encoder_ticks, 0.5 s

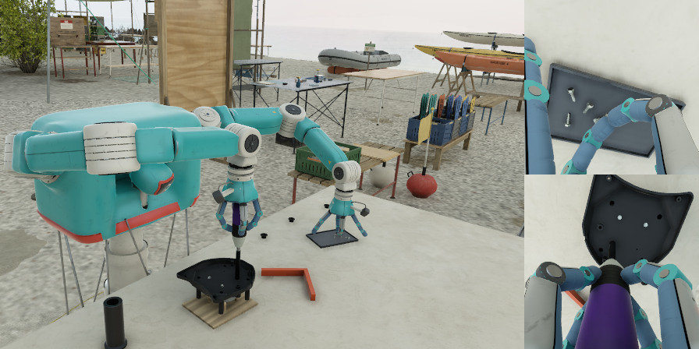R joints 105 26 -81 86 -75 84 118, 427 16 214, 0 1 -100, -80 60 0, 28, tips 0 -22 120, 20 0 119, 0 19 119, -21 0 119. L joints 60 82 -78 87 -84 66 -37, 448 505 29, -1 -3 -100, 60 -80 2, 0, tips 0 5 111, 87 0 116, 0 -6 111, -81 0 119. Torso joints 392. Base. Camera 1049 -732 675, -57 76 -32, 79 61 5
3246,2340,1131,3032,1190,3006,3395,28,0,-22,120,20,0,119,0,19,119,-21,0,119,2727,2982,1162,3038,1088,2794,1628,0,0,5,111,87,0,116,0,-6,111,-81,0,119,392,0,0,2048

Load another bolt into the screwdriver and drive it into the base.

3257,2369,1174,3041,1210,3005,3339,13,0,3,104,-14,-4,95,0,-12,97,14,-4,92,2731,3014,1217,3106,1280,2825,1784,0,0,2,108,88,0,116,0,-2,108,-81,0,119,395,0,0,2048
